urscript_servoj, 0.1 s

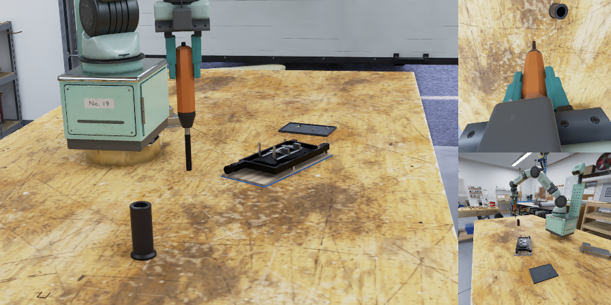R joints 44 39 -21 77 14 67 10, 311 -499 329, 0 0 -100, -97 -25 0, 32. Camera 637 -1728 570, -19 94 -30, 98 19 -2
servoj([0.7706, 0.6735, -0.3587, 1.3373, 0.2429, 1.1762, 0.1674])
rq_move(167)

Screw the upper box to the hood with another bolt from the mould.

servoj([0.6809, 0.5962, -0.3335, 1.4617, 0.2091, 1.1214, 0.1440])
rq_move(255)
